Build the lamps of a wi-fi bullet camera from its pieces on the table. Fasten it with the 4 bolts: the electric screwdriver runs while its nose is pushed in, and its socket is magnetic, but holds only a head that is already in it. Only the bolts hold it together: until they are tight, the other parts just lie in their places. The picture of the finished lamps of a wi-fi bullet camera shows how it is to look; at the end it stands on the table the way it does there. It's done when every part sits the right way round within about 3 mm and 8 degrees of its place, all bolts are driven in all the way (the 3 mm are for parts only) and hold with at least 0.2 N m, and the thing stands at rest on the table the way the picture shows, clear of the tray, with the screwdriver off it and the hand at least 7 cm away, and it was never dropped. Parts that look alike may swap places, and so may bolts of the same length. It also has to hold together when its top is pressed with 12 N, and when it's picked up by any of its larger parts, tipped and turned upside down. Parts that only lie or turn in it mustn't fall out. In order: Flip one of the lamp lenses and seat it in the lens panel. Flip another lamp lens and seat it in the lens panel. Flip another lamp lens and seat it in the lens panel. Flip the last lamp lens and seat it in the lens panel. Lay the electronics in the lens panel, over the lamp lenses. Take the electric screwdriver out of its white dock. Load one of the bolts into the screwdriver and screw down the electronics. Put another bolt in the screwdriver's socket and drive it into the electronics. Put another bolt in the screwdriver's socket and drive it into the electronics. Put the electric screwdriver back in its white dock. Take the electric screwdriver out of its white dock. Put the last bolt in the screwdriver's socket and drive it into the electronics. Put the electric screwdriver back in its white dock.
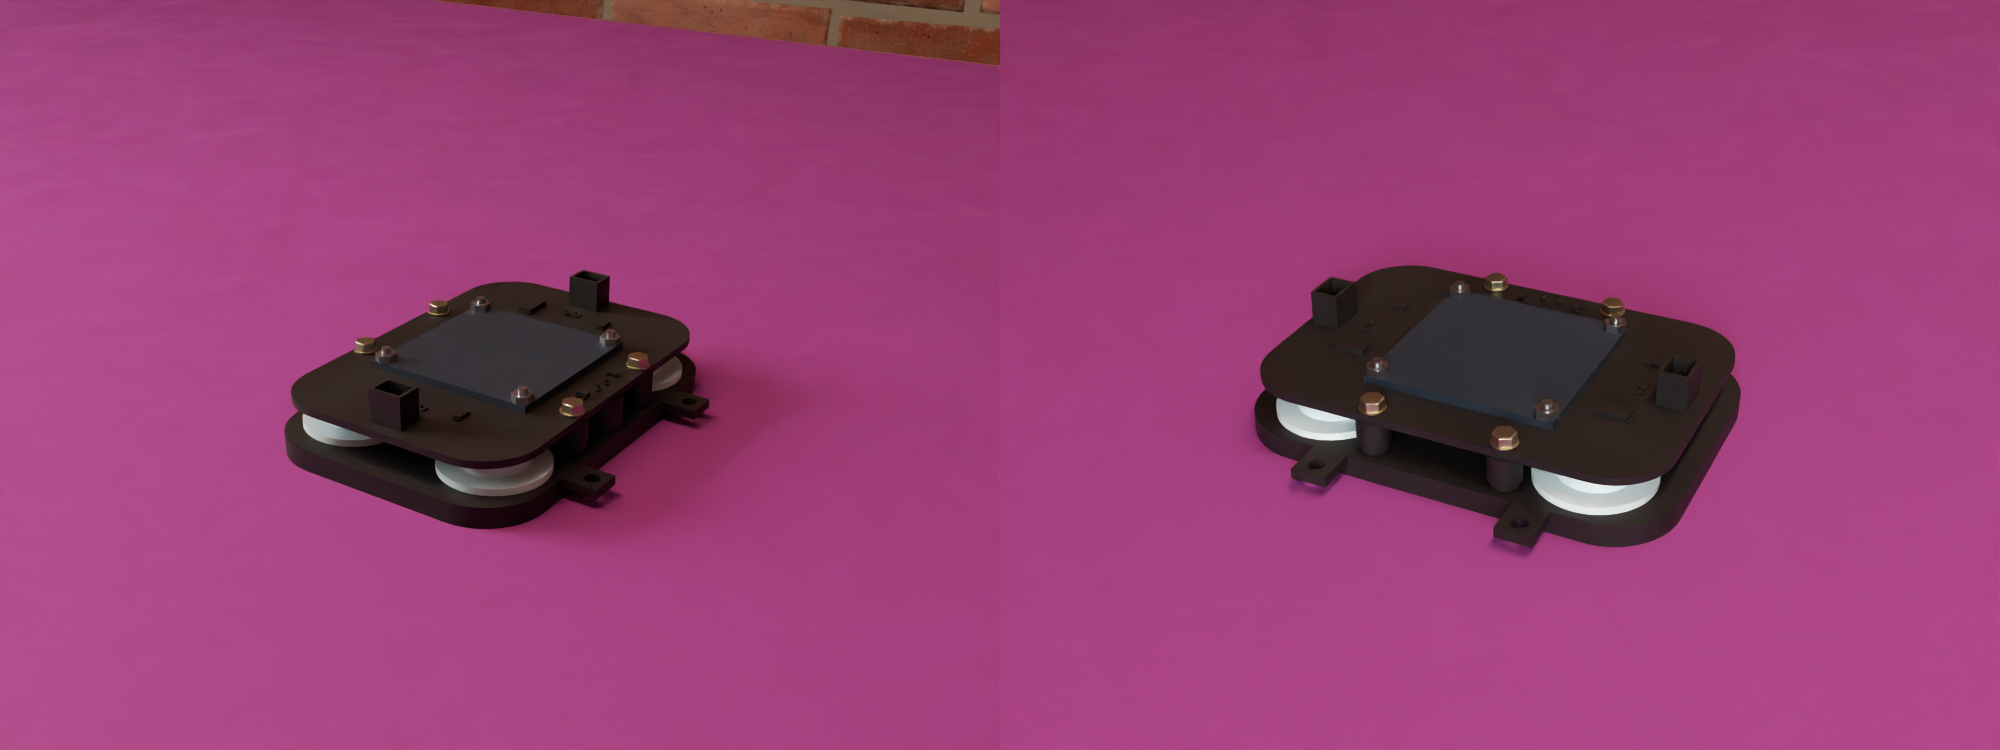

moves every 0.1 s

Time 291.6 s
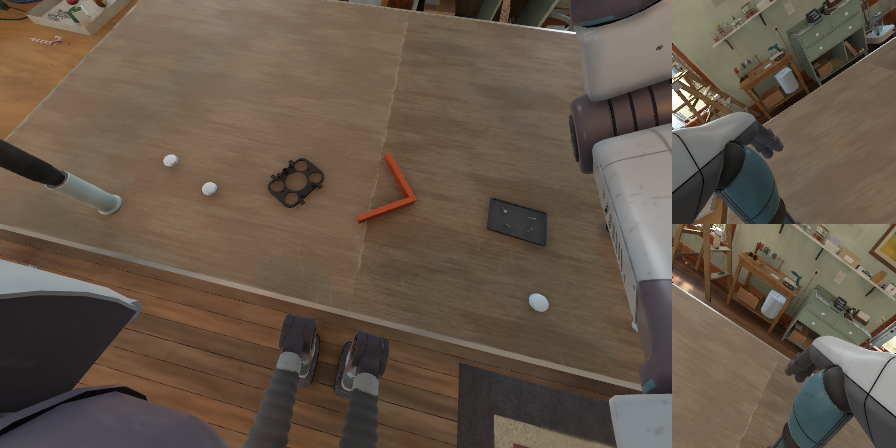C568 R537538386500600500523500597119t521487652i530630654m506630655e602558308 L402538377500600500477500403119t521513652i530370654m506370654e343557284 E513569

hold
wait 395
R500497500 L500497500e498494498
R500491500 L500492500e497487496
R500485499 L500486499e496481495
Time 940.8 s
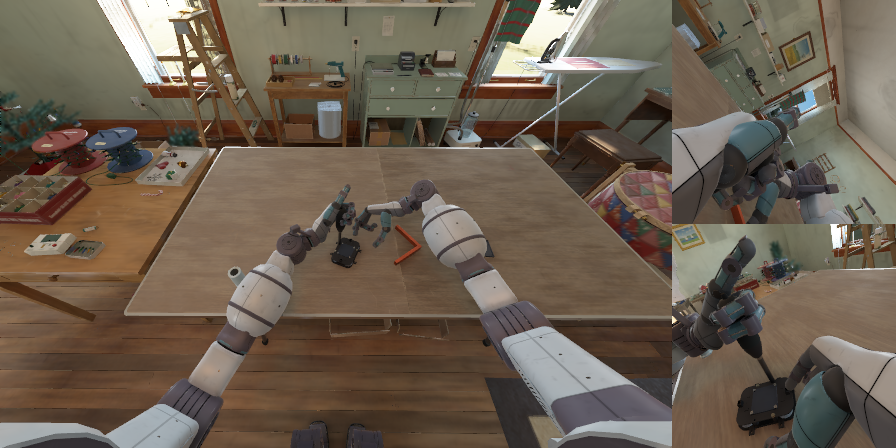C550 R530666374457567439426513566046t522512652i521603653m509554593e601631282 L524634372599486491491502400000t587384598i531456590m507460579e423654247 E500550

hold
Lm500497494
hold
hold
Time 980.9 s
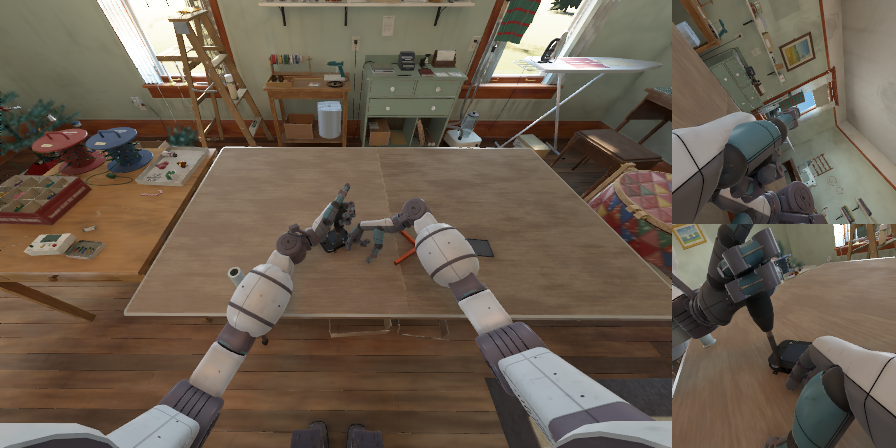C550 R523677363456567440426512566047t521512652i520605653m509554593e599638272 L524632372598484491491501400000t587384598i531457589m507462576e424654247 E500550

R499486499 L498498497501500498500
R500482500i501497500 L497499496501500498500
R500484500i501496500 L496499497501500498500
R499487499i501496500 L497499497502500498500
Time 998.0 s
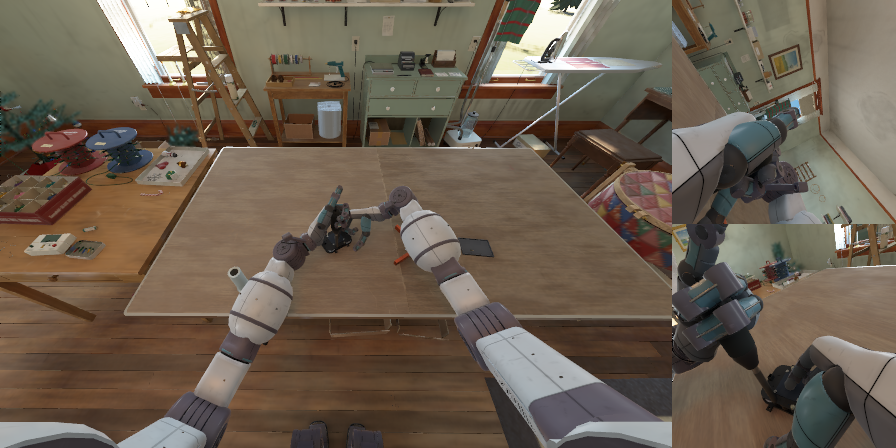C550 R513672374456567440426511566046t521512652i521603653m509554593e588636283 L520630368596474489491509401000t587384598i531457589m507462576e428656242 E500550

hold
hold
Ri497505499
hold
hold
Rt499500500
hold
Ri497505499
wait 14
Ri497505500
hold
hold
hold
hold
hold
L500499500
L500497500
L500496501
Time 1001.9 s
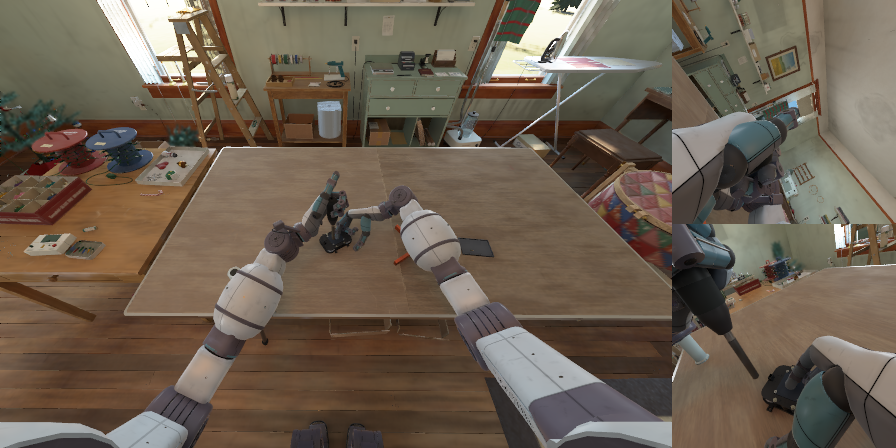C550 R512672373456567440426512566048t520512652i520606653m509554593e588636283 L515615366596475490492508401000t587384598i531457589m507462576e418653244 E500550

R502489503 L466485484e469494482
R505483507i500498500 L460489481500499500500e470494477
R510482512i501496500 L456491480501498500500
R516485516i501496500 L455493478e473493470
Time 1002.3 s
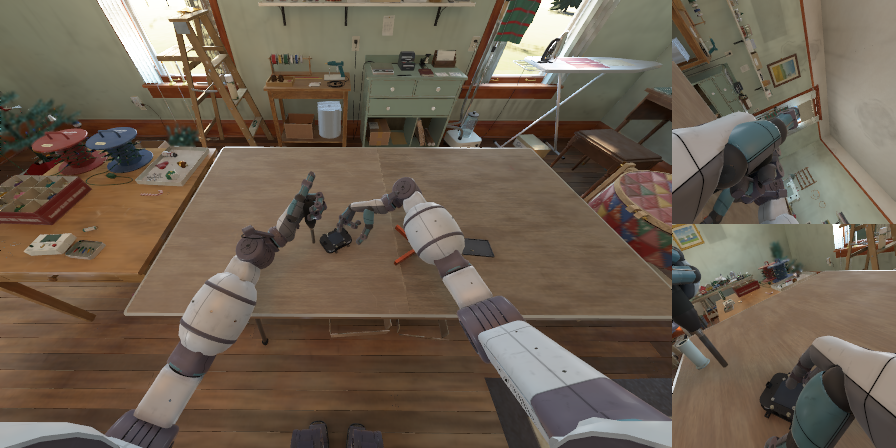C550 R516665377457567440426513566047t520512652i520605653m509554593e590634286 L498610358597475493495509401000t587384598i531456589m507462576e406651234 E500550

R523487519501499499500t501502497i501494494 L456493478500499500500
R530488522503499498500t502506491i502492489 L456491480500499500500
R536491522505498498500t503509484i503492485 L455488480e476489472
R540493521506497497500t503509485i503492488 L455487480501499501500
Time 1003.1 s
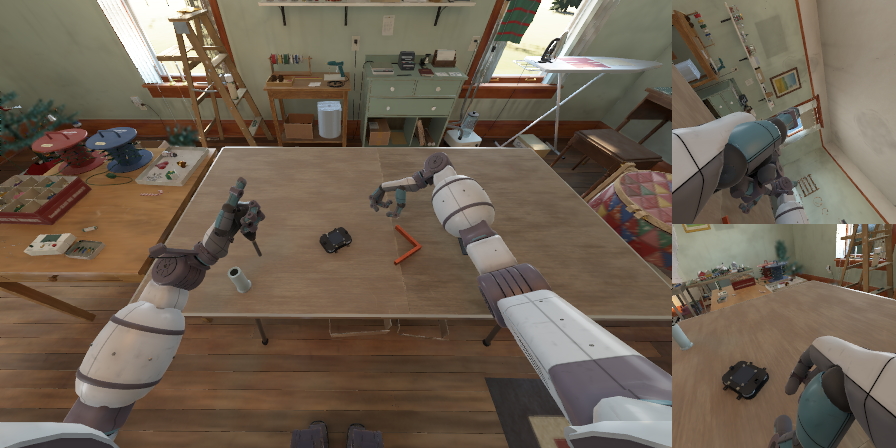C550 R548657396466578447423509563016t524532634i526582636m509554593e599618299 L459600340597476497499508400000t587384598i531456589m507462576e385640208 E500550

R543492522507497496500i500495500 L457485480
R545498521507497496500t500505500i501495500 L459490483500499500500e489489477
R545498519507497496500t500507500 L466497487e495492481
R542496516506498496500t500500499i501495498m500500499 L477506491501500500500
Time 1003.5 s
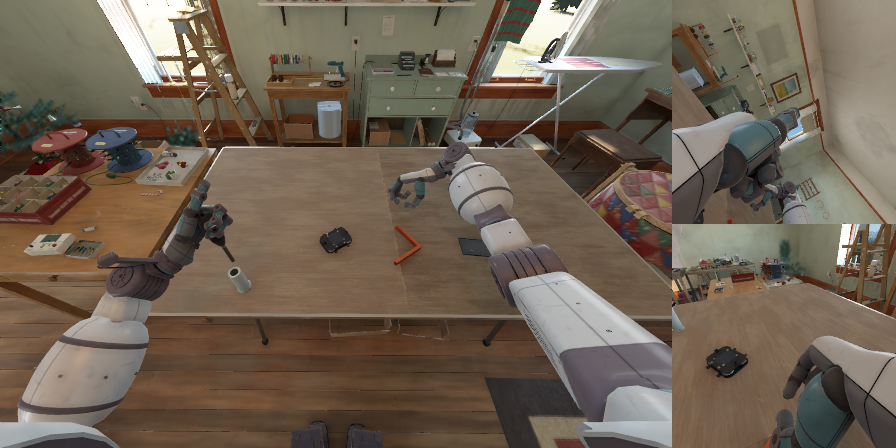C550 R568656405472584454421507561006t524539633i527576635m509554593e603609305 L443597334597477499501509400000t587384598i531456589m507462576e380635198 E500550

R539496509506498496500t501505497i502491496m500500496 L488513496
R538499501505498497500t501510495i502487494m500499496 L495515499e506504497
R535501493505498497500t501512495m500500496 L499511499
R531500487505498497500t499499503i498508504m500500503 L500506499
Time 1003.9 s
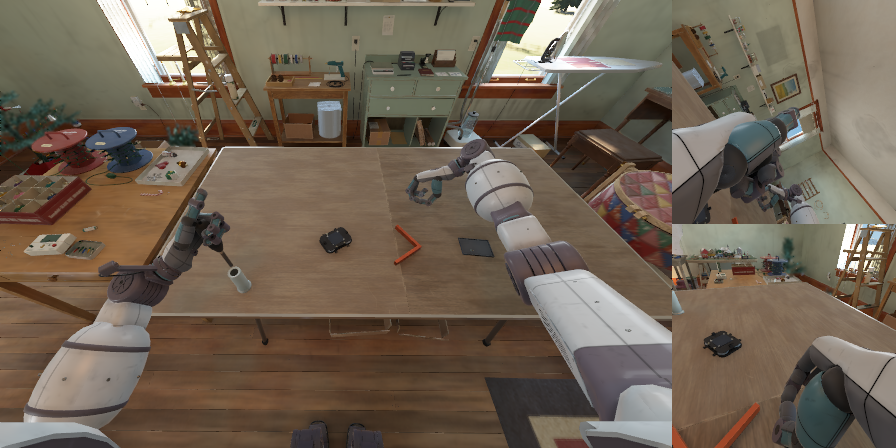C550 R583656405477589460419505559000t525547629i529564630m509554589e609605304 L441602333597476499501509400000t587384598i531456589m507462576e383637195 E500550

R530501482504498497500t499495504m500500503
R530500481504498498500 L500500500
R530501482504498498500m500501501
R531501483503498498500
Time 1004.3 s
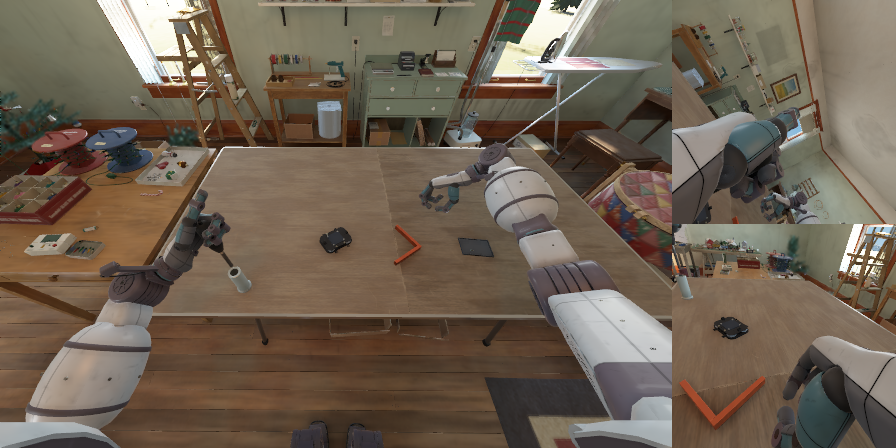C550 R597656397482592466418505557003t524542633i527575635m509554592e619608295 L441602333597476499501510400000t587384598i531456589m507462576e384637196 E500550

R530501483503498498500 L500500500
R529500481503498498500
R528500480504498498500
R529500481504498498500
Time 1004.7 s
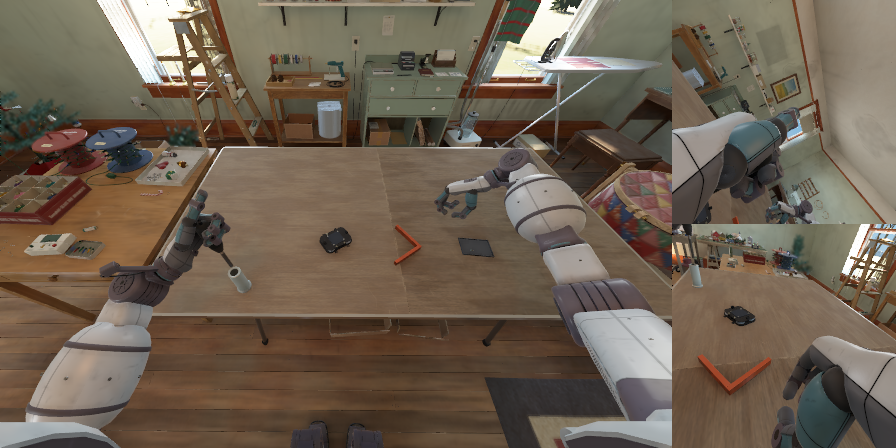C550 R609656390486595471416504555003t524541633i527575635m509555593e628609286 L441602333597476499501510400000t587384598i531456589m507462576e384637196 E500550

R529502481503498498500
R529501482503498499500e520497479
R528502482504498499500
R526503481504499498500
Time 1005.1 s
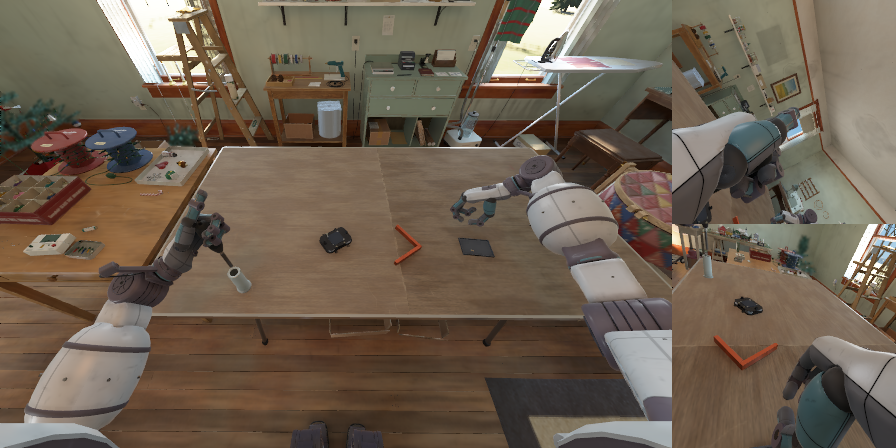C550 R622657382489596476415503553003t524541633i527575635m509555593e636608276 L441602333597476499501509400000t587384598i531456589m507462576e383637195 E500550

R525502482504499498500
R526501482503498498500
R524500484503498498500
R520500488
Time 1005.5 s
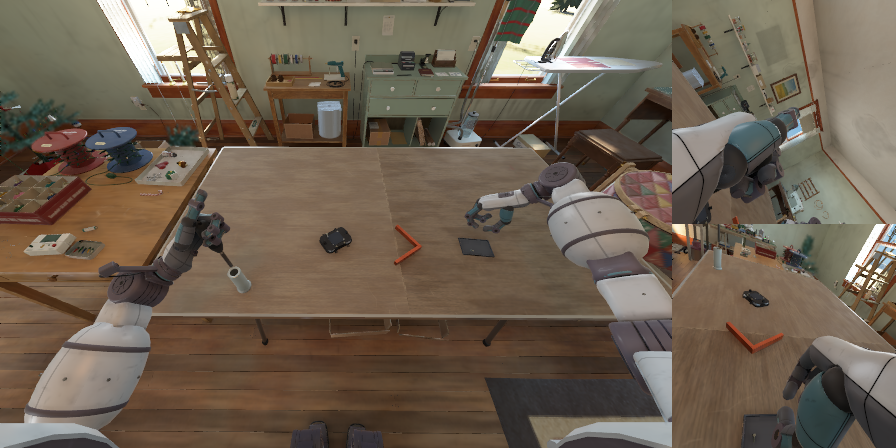C550 R631657375492598481414503551003t524541633i527575635m509555593e642607267 L441602333597476499501510400000t587384598i531456589m507462576e383637195 E500550

R514501491501499499500
R507501495
R503501498
R501500500500500500500
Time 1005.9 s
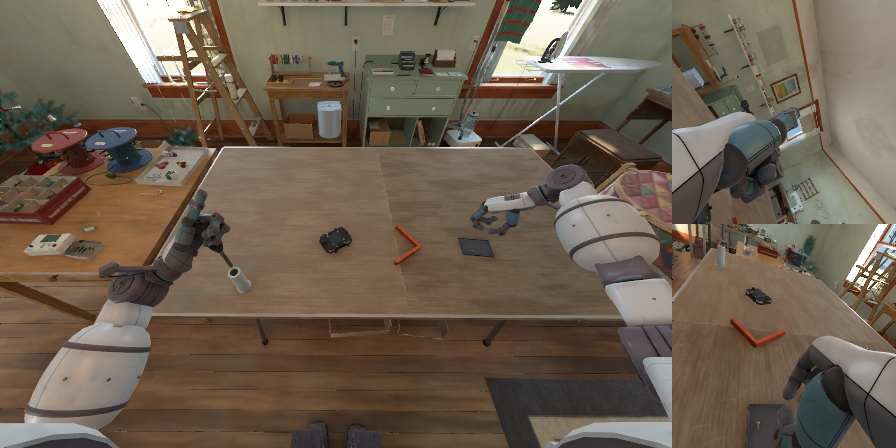C550 R635657373493598482414503551003t524541633i527575635m509555593e644606265 L441602333597476499501510400000t587384598i531456589m507462576e384637195 E500550

hold
hold
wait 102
L501501500
L501502499
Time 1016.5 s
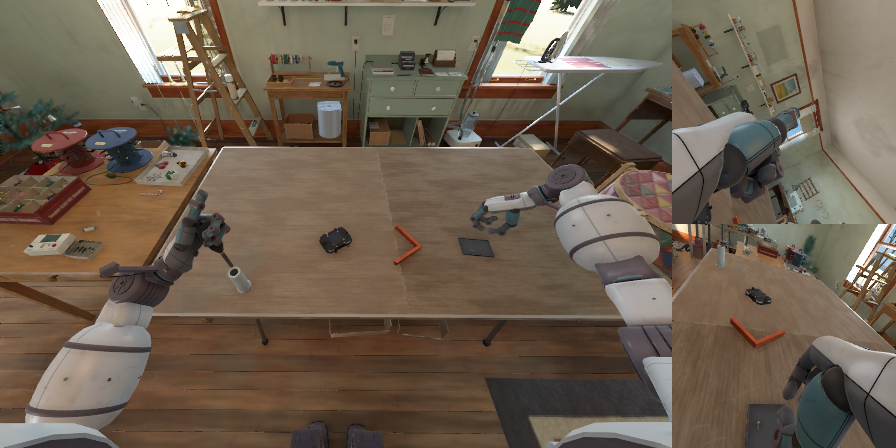C550 R635657373493598482414503551003t524541633i527575635m509555593e644606265 L441602333597476498501510400000t587384598i531456589m507462576e384637195 E500550

L501504498
L501507497499500501500
L501514497
L501519498
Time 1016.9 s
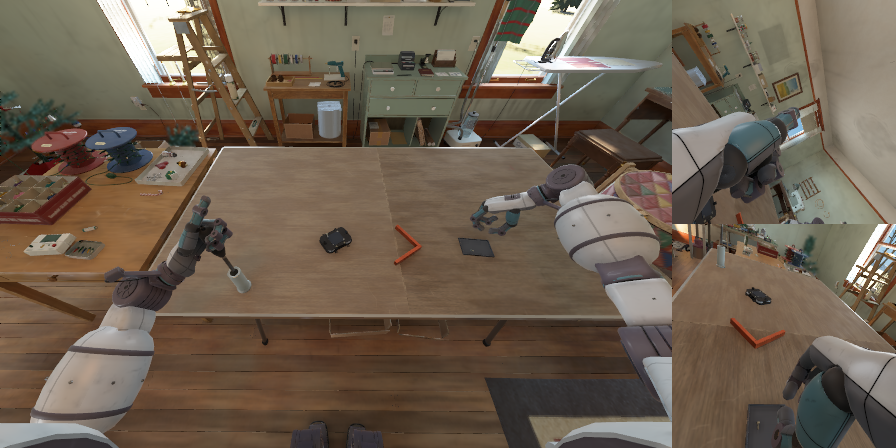C550 R635657373493598482414503551003t524541633i527575635m509555593e644606265 L442607332597476499501509400000t587384598i531456589m507462576e385638194 E500550

L501523500e508504498
L501525500
L500526500
L500526500
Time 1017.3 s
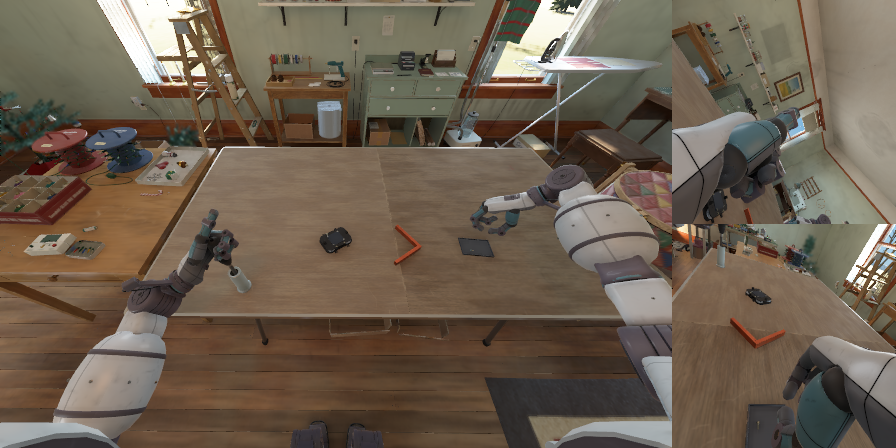C550 R635657373493598482414503551003t524541633i527575635m509555593e644606265 L442618332597476499501509400000t587384598i531456589m507462576e390641193 E500550

L501523500
L501521499e505503500
L500517499
L500513499
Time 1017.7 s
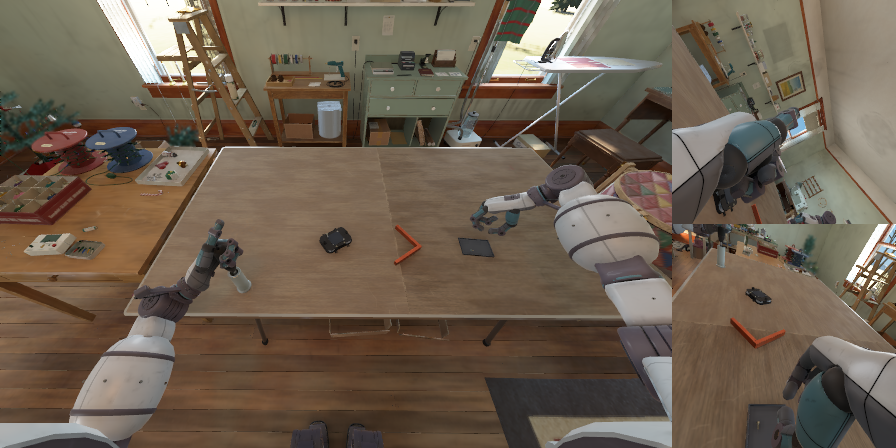C550 R635657373493598482414503551003t524541633i527575635m509555593e644606265 L442627331597476499501509400000t587384598i531456589m507462576e394643193 E500550

L500507500
L500504500
hold
hold
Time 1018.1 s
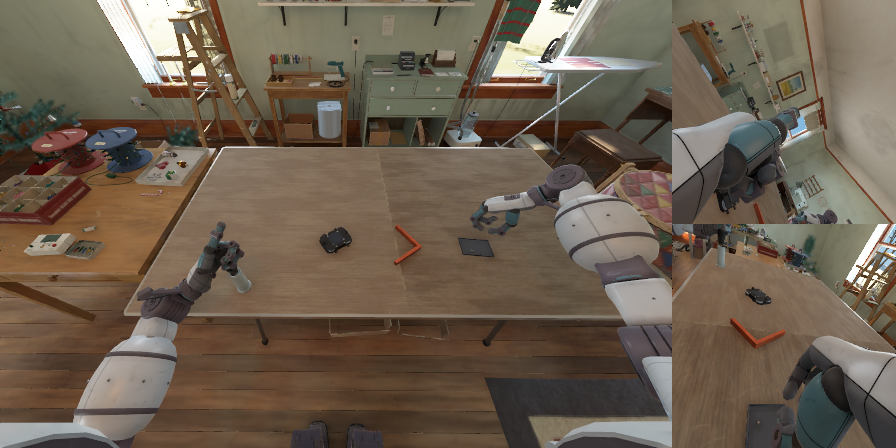C550 R635657373493598482414503551003t524541633i527575635m509555593e644606265 L442629331597476499501509400000t586384598i531456589m507462576e395643193 E500550

hold
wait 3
L500502500
L500504500
L501504500
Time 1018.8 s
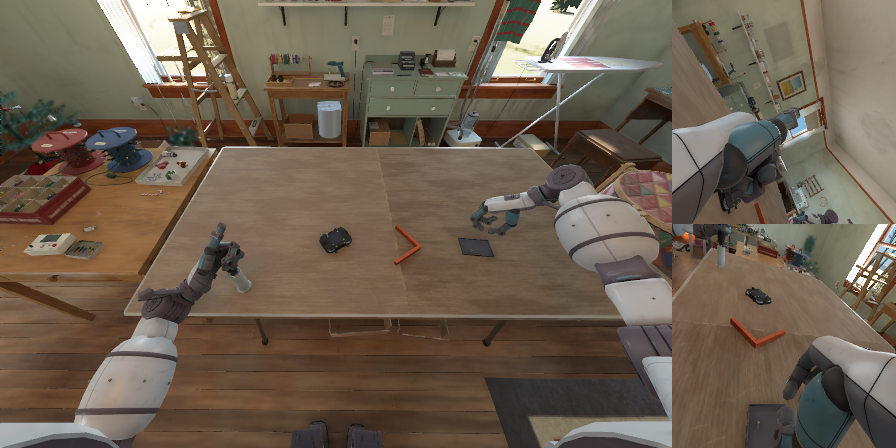C550 R635657373493598482414503551003t524541633i527575635m509555593e644606265 L442630331597476499501509400000t586384598i531456589m507462576e395643193 E500550

L501503500
L500503500
L500504500
L500504500
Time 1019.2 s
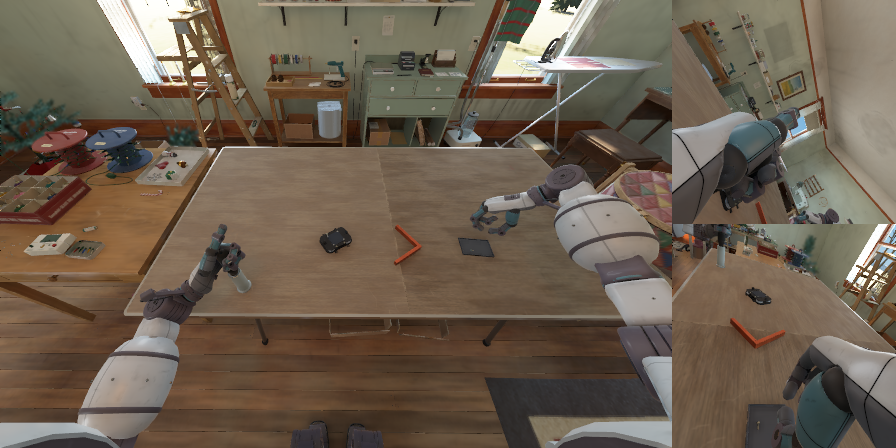C550 R635657373493598482414503551003t524541633i527575635m509555593e644606265 L442631332597476499501509400000t587384598i531456589m507462576e396644194 E500550

L500499500
L500499500
hold
hold
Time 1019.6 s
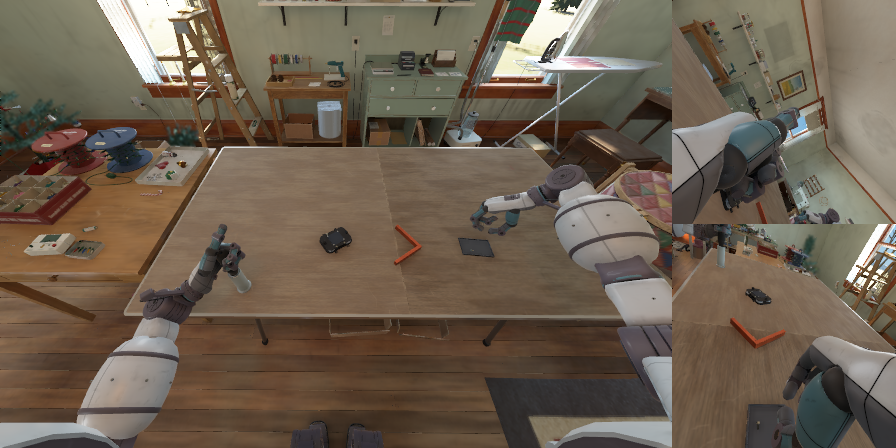C550 R635657373493598482414503551003t524541633i527575635m509555593e644606265 L442631331597476499501509400000t587384598i531456589m507462576e396644194 E500550

hold
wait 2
L500500499500500500500i500498499m500496500
Li500485519m500488527
Li501461535m500462552
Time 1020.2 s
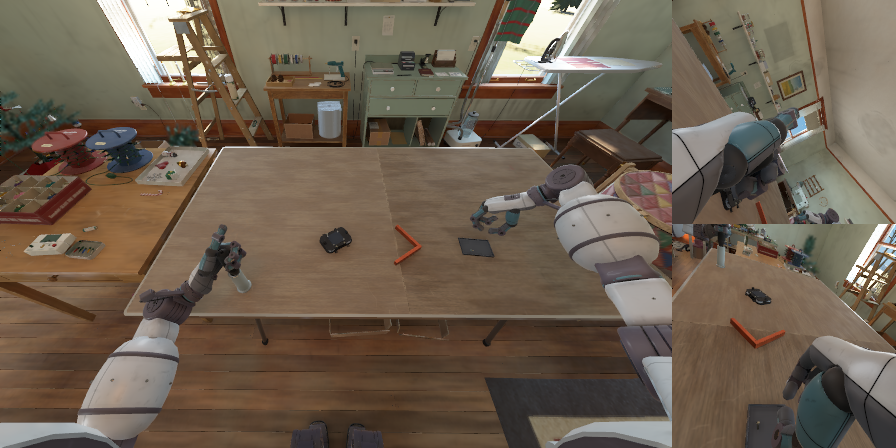C550 R635657373493598482414503551003t524541633i527575635m509555593e644606265 L442631331597476499501509400000t585383598i530448602m507456593e396644193 E500550

Li503449534m500442551
Li502464517m500450529
Li501483506m500472510
Li500492502m500486504
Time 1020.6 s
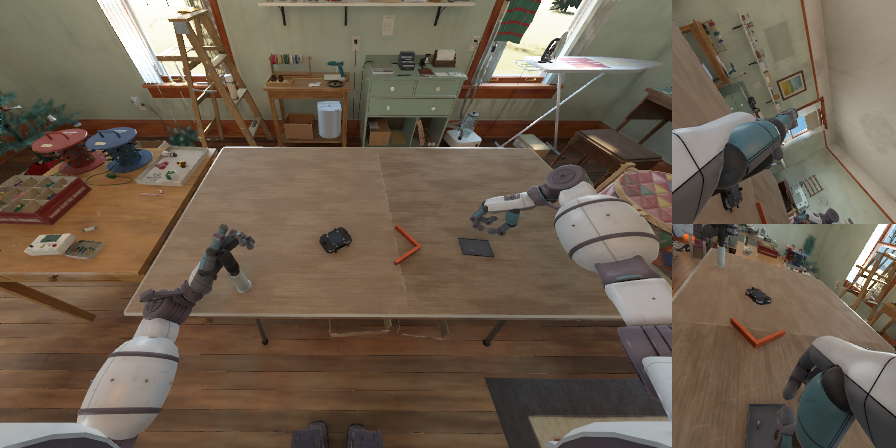C550 R635657373493598482414503551003t524541633i527575635m509555593e644606265 L442631331597476499501509400000t583382598i533404629m507400636e396644193 E500550

Lm500493502
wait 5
Lt500500501
hold
hold
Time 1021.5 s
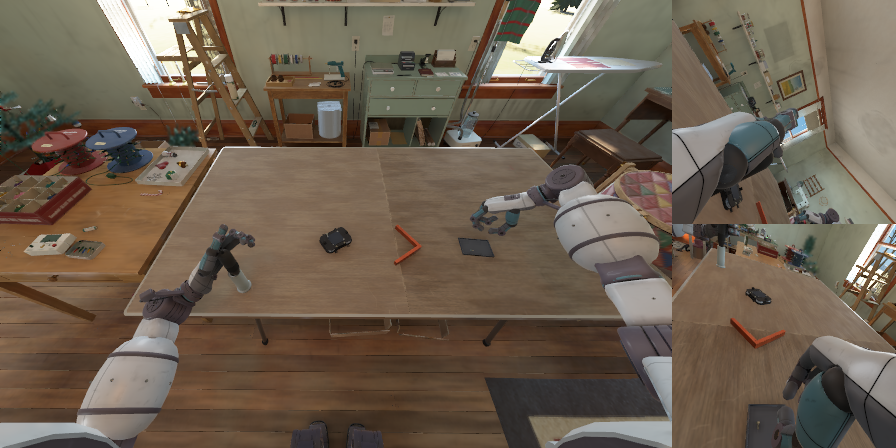C550 R635657373493598482414503551003t524541633i527575635m509555593e644606265 L442631331597476499501509400000t584382599i533400630m507395637e396644193 E500550

Lt500501500
L499500501t501501500
L497500502t500501500
L494499502t499500500
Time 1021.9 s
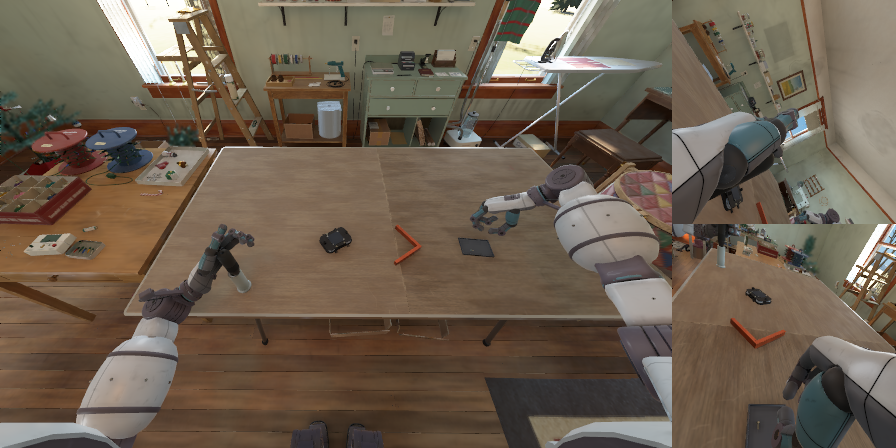C550 R635657373493598482414503551003t524541633i527575635m509555593e644606265 L441631332597476499501509400000t584383599i533400630m507395637e396644194 E500550

L491499503t499499500
L488499504499500500500
L484499504
L481499504
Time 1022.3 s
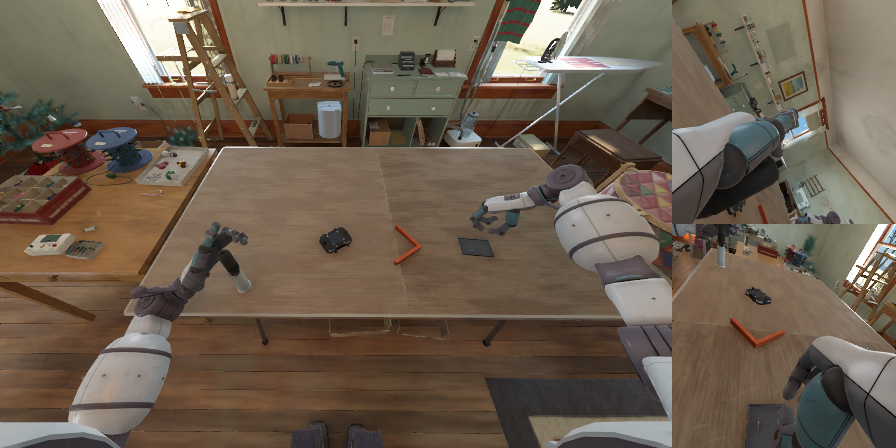C550 R635657373493598482414503551003t524541633i527575635m509555593e644606265 L435631333597476499501508400000t584382599i533400630m507395637e393643195 E500550

L476499504
L471500504
L467501503e485493506
L466502502
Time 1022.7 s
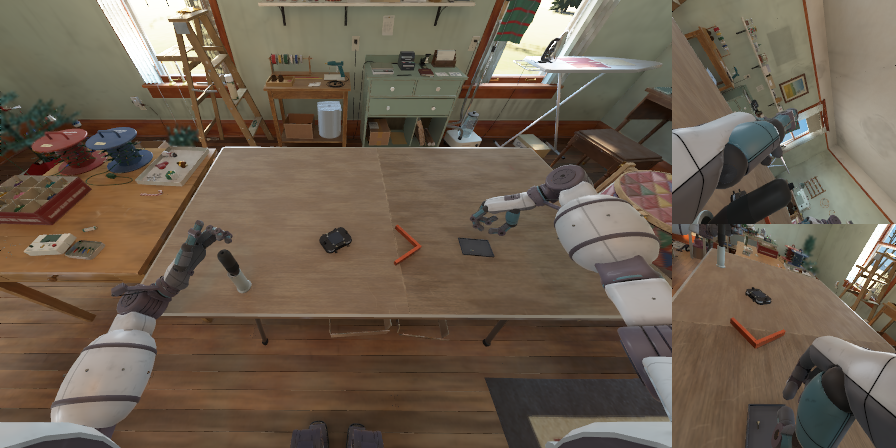C550 R635657373493598482414503551003t524541633i527575635m509555593e644606265 L422631335597476499501508400000t584382599i533400630m507395637e389641198 E500550

L465502501
L465500500
L468499500
L473499501
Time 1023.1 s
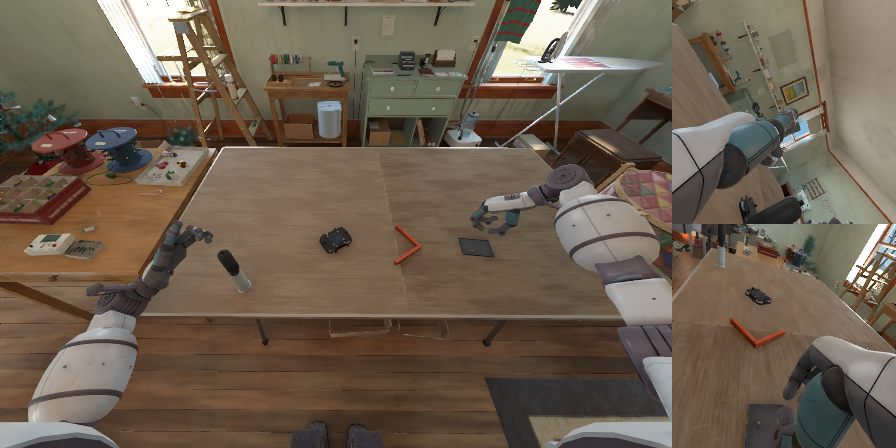C550 R635657373493598482414503551003t524541633i527575635m509555593e644606265 L408631335597476499501508400000t584382599i533400630m507395637e384638200 E500550

L481500501
L490500501
L497500501
hold
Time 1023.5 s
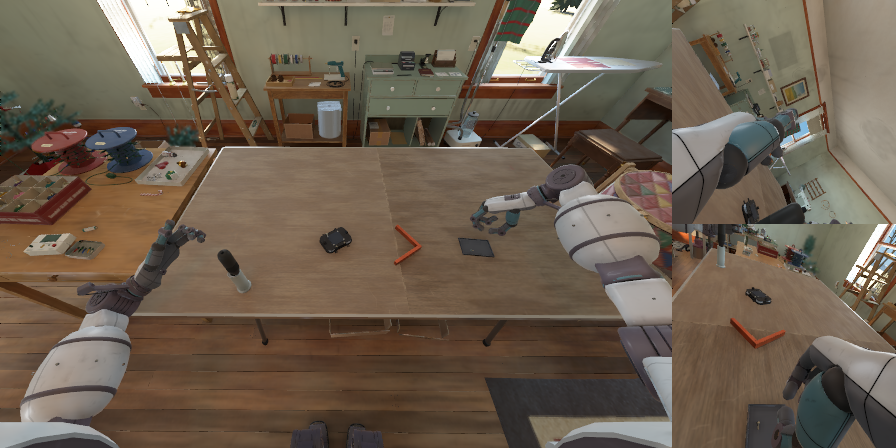C550 R635657373493598482414503551003t524541633i527575635m509555593e644606265 L404631335597476499501508400000t584382599i533400630m507395637e382638202 E500550

L500500500
hold
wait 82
L500501500499500501500
L501503500
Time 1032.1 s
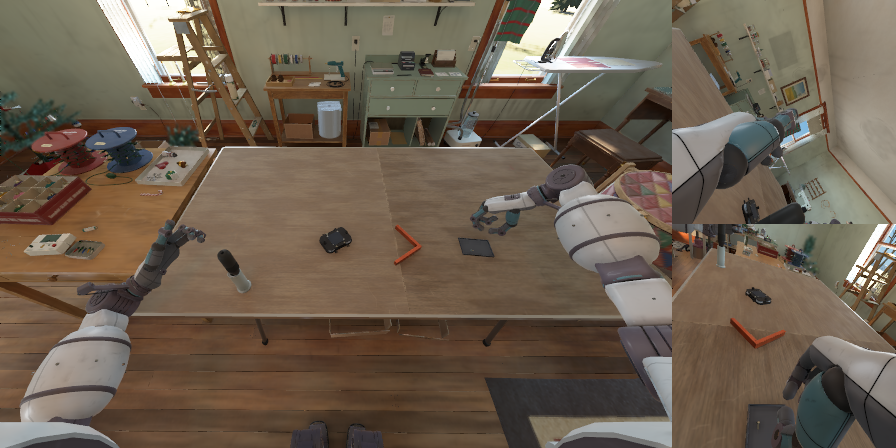C550 R635657373493598482414503551003t524541633i527575635m509555593e644606265 L404631335597477499501507400000t584382599i533400630m507395637e382637202 E500550

L502506499497500503500
L504509499495500505500e487490495
L505512500493501507500
L505514500492501508500
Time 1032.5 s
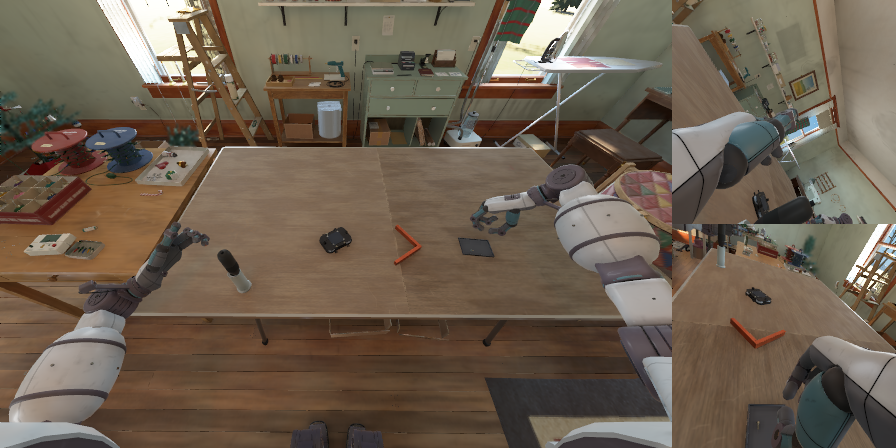C550 R635657373493598482414503551003t524541633i527575635m509555593e644606265 L405635335599483499500500400000t584382599i533400630m507395637e378634200 E500550

L505513500493500508500
L505510500495500506500
L503506500497500503500
L502503500498500502500
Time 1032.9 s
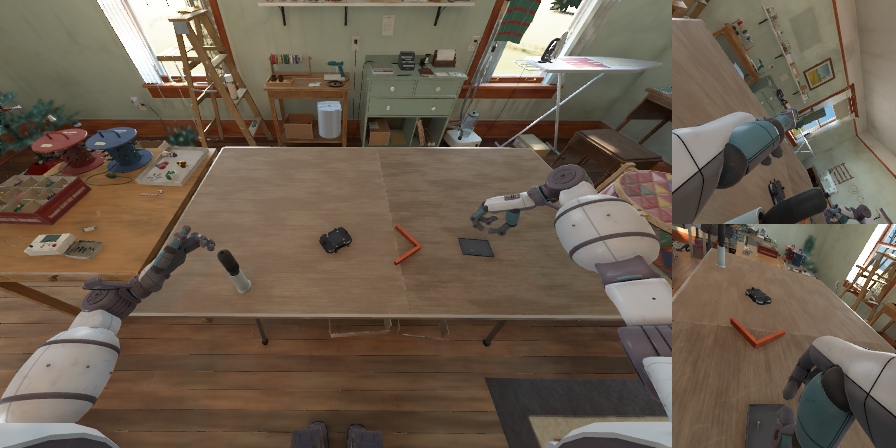C550 R635657373493598482414503551003t524541633i527575635m509555593e644606265 L407640335600491500499492400000t584382599i533400630m507395637e373630199 E500550

hold
hold
hold
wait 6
L503500500
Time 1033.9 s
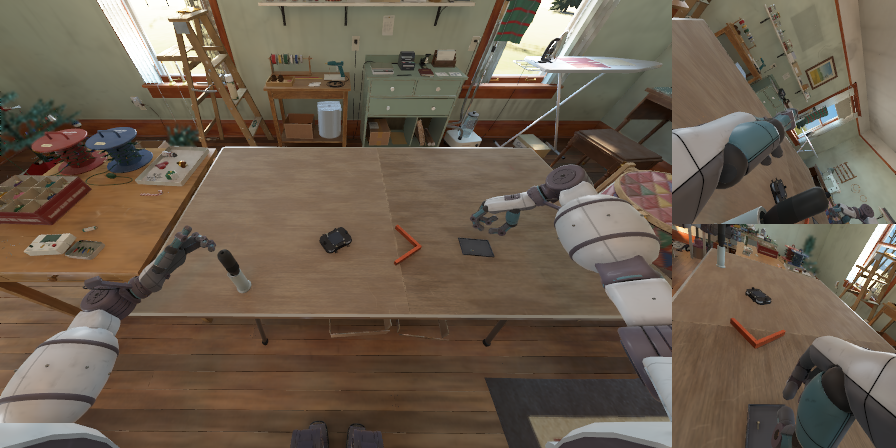C550 R635657373493598482414503551003t524541633i527575635m509555593e644606265 L408640335600492500499492400000t584382599i533400630m507395637e373630198 E500550

L509499500
L516498500
L522499500
L525500500
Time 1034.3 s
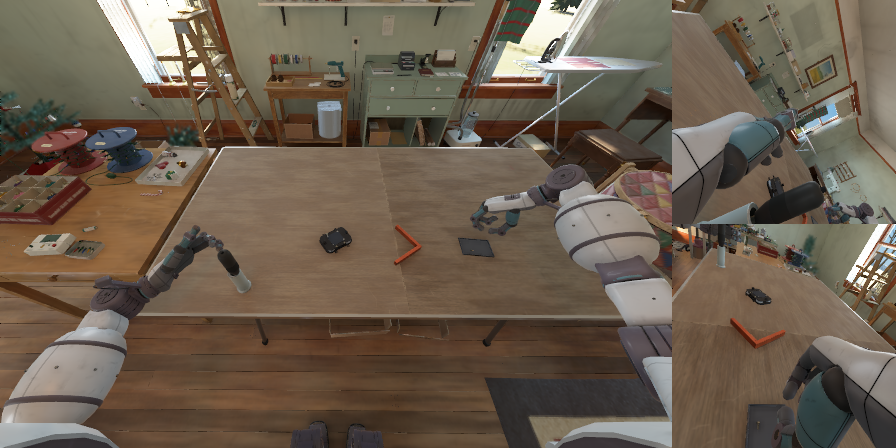C550 R635657373493598482414503551003t524541633i527575635m509555593e644606265 L415640335600492500499492400000t584382599i533400630m507395637e375631197 E500550

L527498499
L528497499e505502496
L528496497
L527496496
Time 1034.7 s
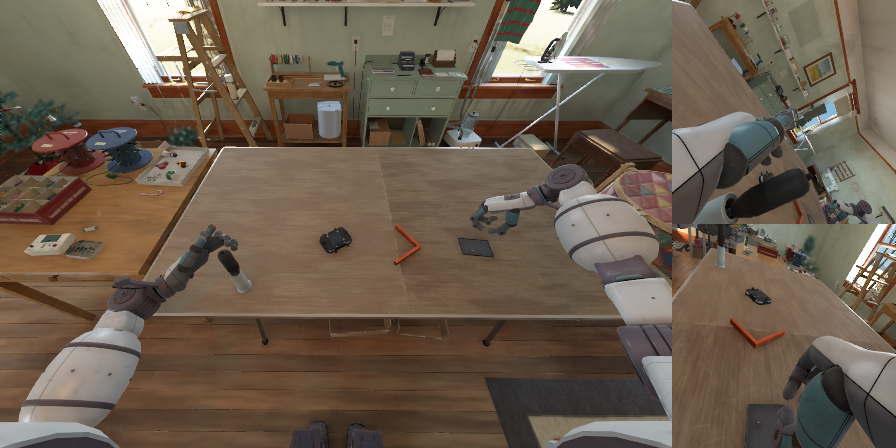C550 R635657373493598482414503551003t524541633i527575635m509555593e644606265 L427638335600492500499492400000t584382599i533400630m507395637e377632196 E500550

L525499495
L522499495
L516499493
L510499490
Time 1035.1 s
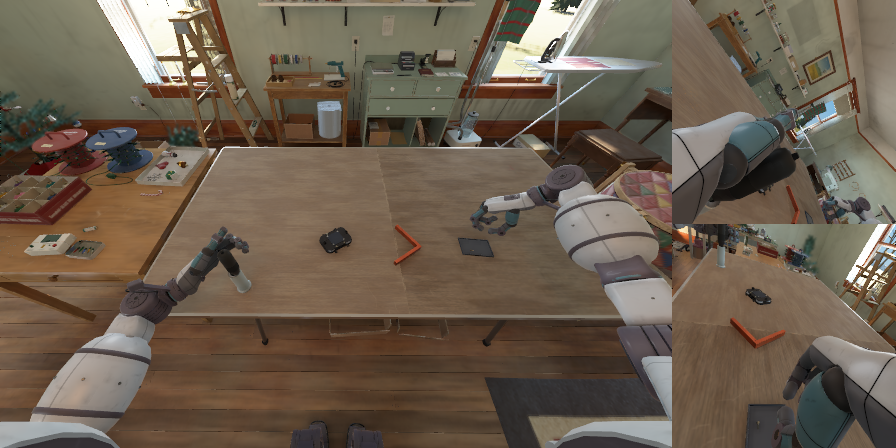C550 R635658373493598482414503551003t524541633i527575635m509555593e644606265 L436638332600492500499492400000t584382599i533400630m507395637e380634193 E500550

L506498487e500497488
L505499486
L504500489
L503500492
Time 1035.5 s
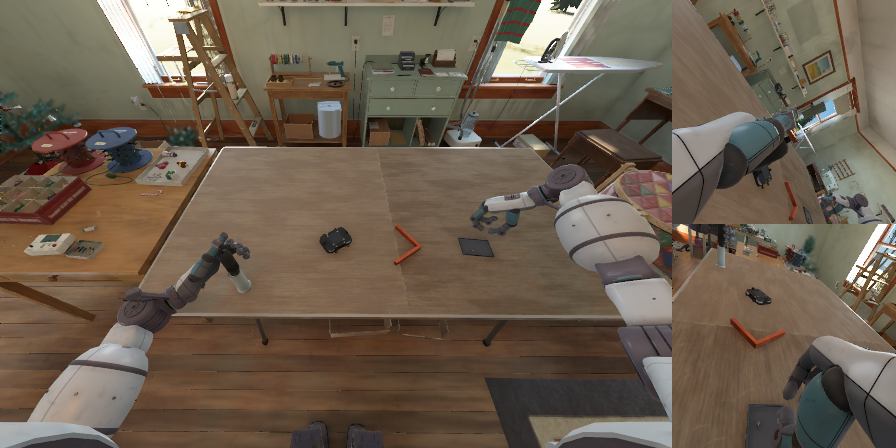C550 R635657373493598482414503551003t524541633i527575635m509555593e644606265 L438637327600492500500492400000t584382599i533400630m507395637e380632188 E500550

L502499496
hold
L500500500
Li500506497m500507498
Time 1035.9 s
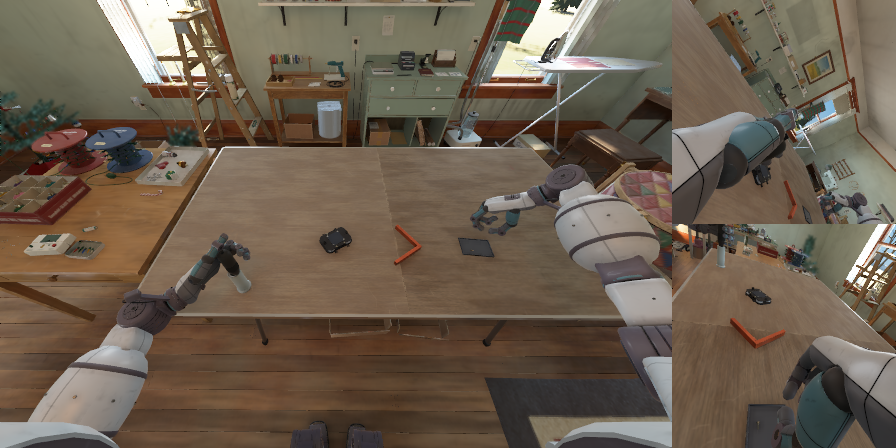C550 R635657373493598482414503551003t524541633i527575635m509555593e644606265 L438637326600492500500492400000t584382599i533400630m507395637e380632186 E500550

Li500516491m500518491
Li500515491m500518491
Li499514490m500516489
Li499512489m500513488
